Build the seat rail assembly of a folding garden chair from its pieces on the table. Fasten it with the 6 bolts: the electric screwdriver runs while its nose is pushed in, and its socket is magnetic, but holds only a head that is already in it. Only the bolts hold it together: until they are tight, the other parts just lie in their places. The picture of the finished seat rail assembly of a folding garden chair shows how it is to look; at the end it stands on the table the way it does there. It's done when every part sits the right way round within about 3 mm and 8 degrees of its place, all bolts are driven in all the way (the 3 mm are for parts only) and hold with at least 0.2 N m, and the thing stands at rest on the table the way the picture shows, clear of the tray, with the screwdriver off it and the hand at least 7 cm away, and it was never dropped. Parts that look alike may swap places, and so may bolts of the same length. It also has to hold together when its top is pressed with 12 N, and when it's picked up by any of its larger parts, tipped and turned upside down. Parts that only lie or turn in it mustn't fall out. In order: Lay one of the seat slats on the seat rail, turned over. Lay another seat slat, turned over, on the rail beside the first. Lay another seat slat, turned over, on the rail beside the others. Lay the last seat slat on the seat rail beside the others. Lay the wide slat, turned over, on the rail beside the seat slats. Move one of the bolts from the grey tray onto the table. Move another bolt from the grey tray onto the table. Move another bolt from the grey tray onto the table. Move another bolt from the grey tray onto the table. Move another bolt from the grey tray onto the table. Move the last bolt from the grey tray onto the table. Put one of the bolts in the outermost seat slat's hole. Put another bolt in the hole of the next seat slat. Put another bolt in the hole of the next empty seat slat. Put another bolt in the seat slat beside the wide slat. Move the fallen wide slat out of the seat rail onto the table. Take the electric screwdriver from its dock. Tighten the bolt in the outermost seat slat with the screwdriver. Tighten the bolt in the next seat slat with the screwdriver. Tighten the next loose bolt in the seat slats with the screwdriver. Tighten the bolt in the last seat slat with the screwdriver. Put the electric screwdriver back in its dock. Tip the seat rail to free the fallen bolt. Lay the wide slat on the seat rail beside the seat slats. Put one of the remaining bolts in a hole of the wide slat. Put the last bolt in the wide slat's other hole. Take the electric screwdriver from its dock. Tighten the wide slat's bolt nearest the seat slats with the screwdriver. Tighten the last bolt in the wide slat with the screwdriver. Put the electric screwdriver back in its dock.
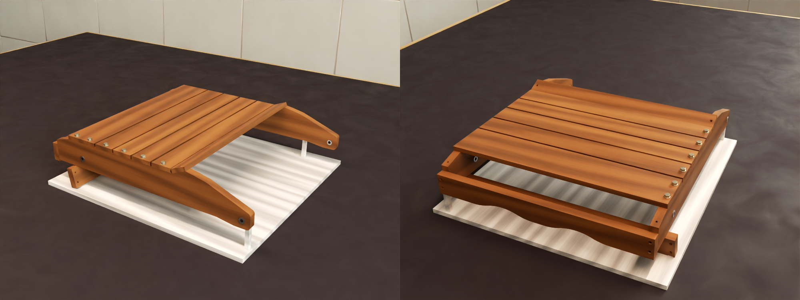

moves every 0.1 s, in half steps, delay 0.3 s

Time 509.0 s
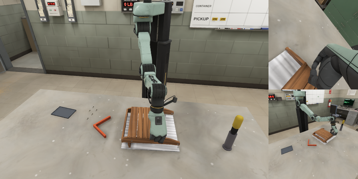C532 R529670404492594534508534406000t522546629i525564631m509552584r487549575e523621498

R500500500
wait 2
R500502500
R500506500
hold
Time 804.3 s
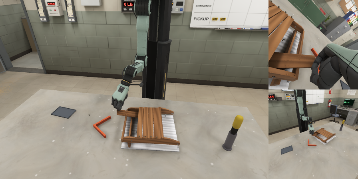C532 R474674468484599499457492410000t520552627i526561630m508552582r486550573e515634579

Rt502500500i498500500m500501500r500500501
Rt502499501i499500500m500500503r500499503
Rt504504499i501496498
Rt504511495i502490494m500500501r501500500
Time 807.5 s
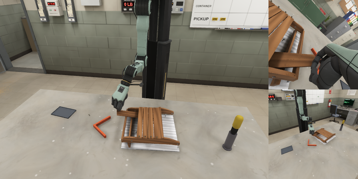C532 R474674468484599499457492410000t522552628i527562630m508553582r487550573e515634579

Rt502506497
Ri501494496
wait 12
R500498500
R500490500
R500482500
R501478498501496498500t502499499i500501498m500500501r500500501
R504476495503492500500t501486502i498516500m500500503r500499504
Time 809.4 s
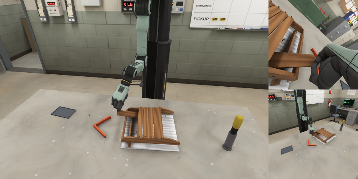C532 R474674468484599499457492410000t521551628i526562631m508552583r486550574e515634579

R510484490506482499500t500473501i497522500m500500506r500499506
R517498485508472496500t500476502i497524501
R517504483510468497500i498514500
R518504481510468497500t500494499m500500501
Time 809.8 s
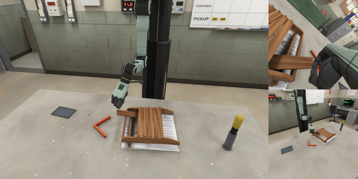C532 R475669467485599499460493409000t522548628i525566630m508552584r487549575e515634578

R519504482511468496500t500497499m500500501
R517504483511468496500
R517504483508470496500
R517504483508472496500
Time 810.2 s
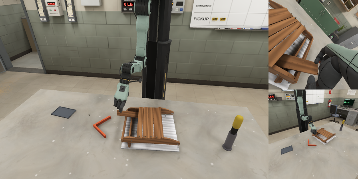C532 R479670463486599503485501401028t522524629i522590630m508552589r487549580e513634573

R513504490507478498500
R507506495504488498500
R502504497
R501500498
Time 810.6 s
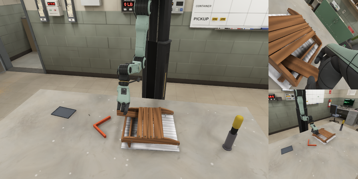C532 R483671459487599507508509401029t522523629i522590630m508552590r487549580e510632565

hold
hold
hold
hold
hold
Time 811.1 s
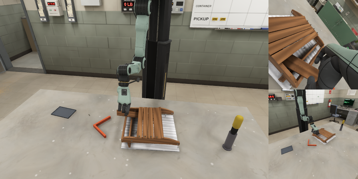C532 R483671459488599508511510401029t522523629i522590630m508552590r487549580e510632564

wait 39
R500506500497498500500
R499514502493498499500
R500520503493498499500
R500520503493498499500
R499518502494498501500
R497514500
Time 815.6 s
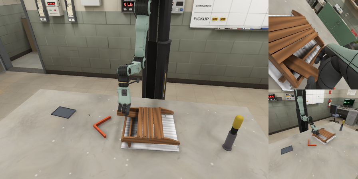C532 R483673459488599506512507401029t522523629i522590630m508552590r487549580e510632565

R497512500
R498510499
hold
R500500500
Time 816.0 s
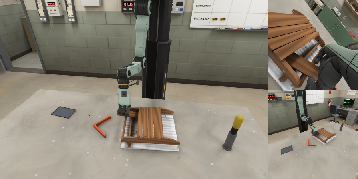C532 R483677459488599502513504401029t522523629i522590630m508552590r487549580e511633568

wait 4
R500502500
hold
hold
hold
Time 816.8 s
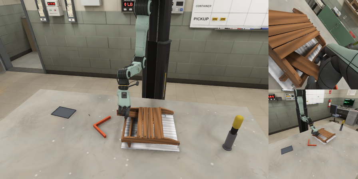C532 R483678459488599502513504401029t522523629i522590630m508552590r487549580e511633568

hold
hold
hold
R499502502
hold
R500502500
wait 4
Rt500503500i500497500
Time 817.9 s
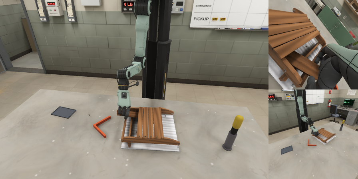C532 R483679459488599502513503401029t522523629i522590630m508552590r487549580e511633568

Rt501505500i501495500
hold
Rt500501500i500499500
Rt500504499i500497499m500500498r500500498
Rt500507498i501494498m500499496r500500496
Rt500508498i501493498
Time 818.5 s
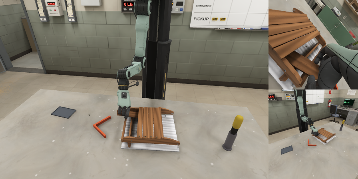C532 R483679459488599502513503401025t522526629i522587630m508552590r487549580e511633568

Rt501506499i501494499m500500496r500500496
Rt500503499i500497500m500500496r500500497
Rt500502500m500500496r500501497
Rt500502500i500499501m500501497
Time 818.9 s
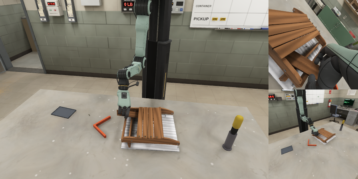C532 R483678459488599502513503401021t522528628i523585629m508552586r487549576e511633568

Rt500501500m500501499
Rt500499500i499503502m500500503r500500502
Rt500494501i499507502m500500506r500499505
Rt500493500i499509502m500500507r500499506
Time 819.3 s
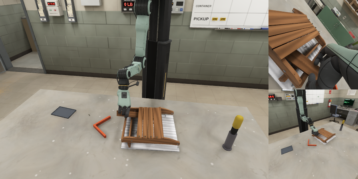C532 R483678459487599501513503401017t522531628i523580628m508552581r487549573e511633568

Rt499492501i498509502m500500505r500499505
Rt499494501i499508502
Rt500497500
R498502499t500500499i500501501
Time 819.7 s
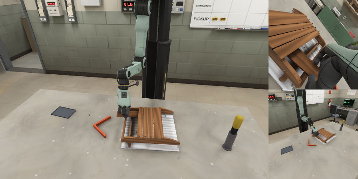C532 R483678459488599501513503401023t522527628i523585629m508552587r487549577e511633568

Rt500501500
hold
hold
Ri500499500
